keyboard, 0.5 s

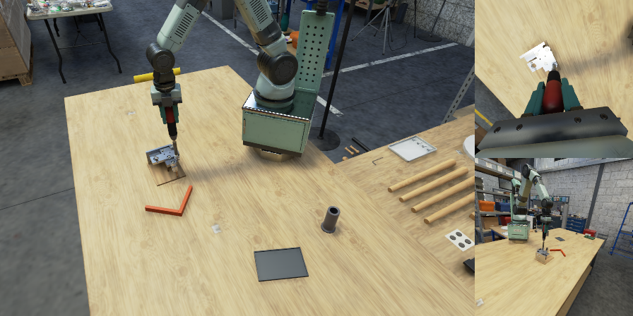R -227 594 881, 0 100 2, 98 0 20, 31. Camera 841, 1 66 75, 100 -1 0

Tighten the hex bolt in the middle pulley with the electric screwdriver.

> x31
